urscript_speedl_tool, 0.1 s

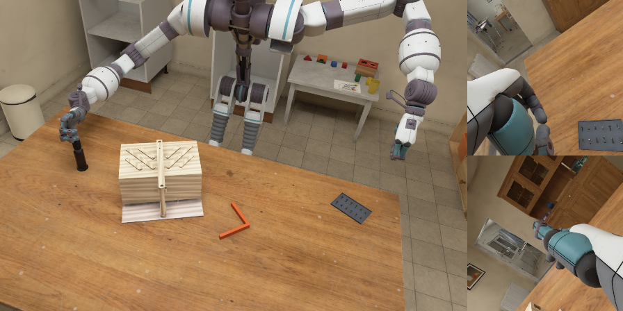R -505 927 1160, 80 0 -60, -60 0 -80, 0, tips 83 118 99, 33 100 130, 6 104 137. L 682 863 1049, 0 100 0, 29 0 96, 0, tips 24 -46 133, 27 -70 135, 9 -54 93. Base. Camera 1150, 6 65 75, 100 -8 0

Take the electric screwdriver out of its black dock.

speedl(in_tool([-0.066, 0.011, 0.017, 0.00, 0.00, 0.00]), a=5) # right
rq_move(255) # right
set_thumb([0.000, 0.000, 0.000]) # right
set_index([0.000, 0.000, 0.000]) # right
set_middle([0.000, 0.000, 0.000]) # right
speedl(in_tool([0.000, 0.000, 0.000, 0.00, 0.00, 0.00]), a=5) # left
rq_move(255) # left
set_thumb([0.000, 0.000, 0.000]) # left
set_index([0.000, 0.000, 0.000]) # left
set_middle([0.000, 0.000, 0.000]) # left
set_base([0.000, 0.000, 0.00])
